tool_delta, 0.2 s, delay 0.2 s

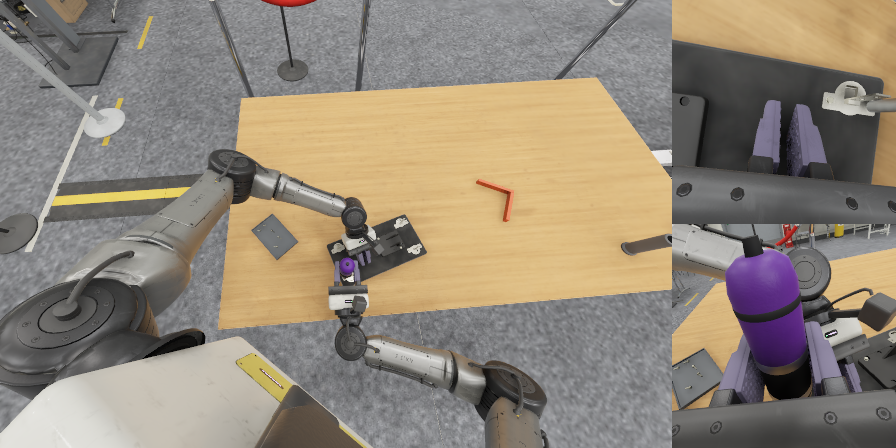R 27 584 111, -4 -2 100, 100 -1 4, 36. L 90 720 163, 25 77 -59, -92 0 -38, 11. Base. Head 34 68. Camera 1514, 0 93 37, 100 0 0

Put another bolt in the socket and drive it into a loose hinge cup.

R516500500500500500464 L497501503500500500501 B500500500
